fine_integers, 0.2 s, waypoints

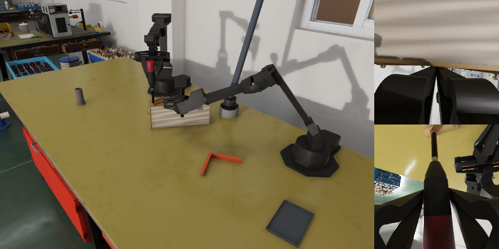R 379 -137 265, 51 54 -66, -73 69 0, 36. L 271 -75 135, -58 -75 -31, 79 -61 -1, 0. Camera 1002 781 664, -58 -64 -50, -74 67 1
37922,-13673,26546,-9200,21456,4174,3582,27078,-7507,13462,19748,9736,-14319,0

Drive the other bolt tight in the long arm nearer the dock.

37980,-13614,26309,-9225,21510,4153,2582,27092,-7504,13462,19747,9737,-14320,0
